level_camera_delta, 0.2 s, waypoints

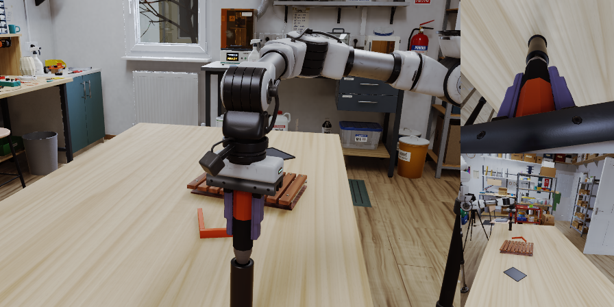R 26 319 632, 0 100 0, -92 0 38, 31. Base. Camera 494, 0 29 96, 100 -1 0

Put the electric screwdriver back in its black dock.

R500503500500500501469
